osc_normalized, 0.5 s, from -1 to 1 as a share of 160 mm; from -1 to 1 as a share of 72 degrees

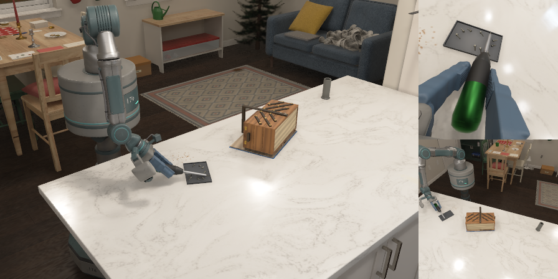R 496 -327 806, 58 33 -75, 49 -87 0, 36. Base. Camera 1124 -1556 1674, -31 83 -47, 94 35 -1

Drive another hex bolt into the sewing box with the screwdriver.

[0.010, 0.005, -0.005, 0.000, 0.000, 0.000, 1.00, 0.000, 0.000, 0.000]
